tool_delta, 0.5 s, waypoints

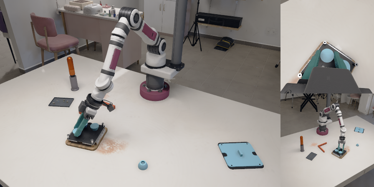R -269 639 723, -53 84 -14, -26 0 96, 37. Camera 1455, 0 53 85, 100 0 0

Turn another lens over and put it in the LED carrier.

R498500504500500500514
